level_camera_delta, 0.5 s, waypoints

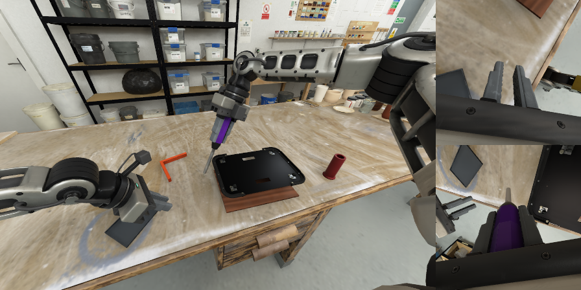R 2 245 385, -36 90 -26, 73 44 52, 29. L -144 364 241, 46 82 34, 60 -1 -80, 16. Base. Head -20 35. Camera 487, 0 57 82, 100 0 0

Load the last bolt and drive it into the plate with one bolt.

R506495562523500468472 L416463443482488518500 B500500500 E500500
